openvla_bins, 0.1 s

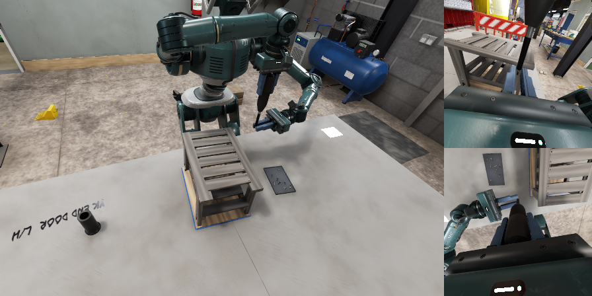R 150 -200 732, -11 72 68, -90 22 -37, 37. L 141 -84 845, -91 30 -29, -41 -66 63, 12. Base. Camera 735, 10 -72 -69

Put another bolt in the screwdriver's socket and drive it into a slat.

128 126 126 128 128 128 1 128 128 128 128 128 128 27 128 128 128
